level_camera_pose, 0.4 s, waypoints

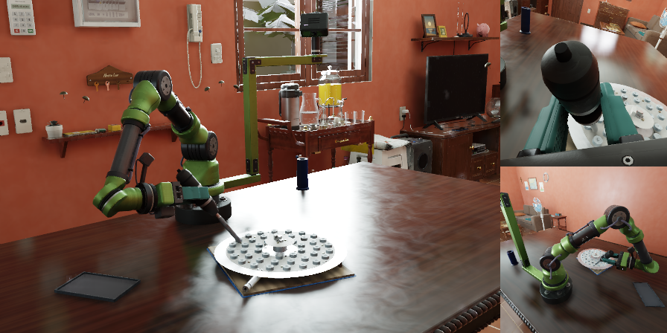R -133 319 1169, 78 15 61, 61 -41 -68, 36. Camera 1228, -1 21 98, 100 3 0
R467580542578515561561459432036

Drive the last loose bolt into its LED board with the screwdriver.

R467580542578514561561459432027
